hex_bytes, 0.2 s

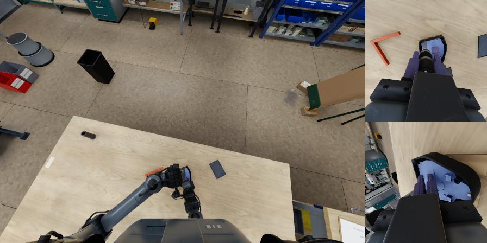R 9 919 -40, -19 69 70, 25 72 -65, 8. L -35 770 -10, 1 99 11, 100 0 -6, 31. Base. Head 0 69. Camera 970, 0 93 36, 100 0 0

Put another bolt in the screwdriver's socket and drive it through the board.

800800800800800800CC9800800800800800800FFF800800800800800
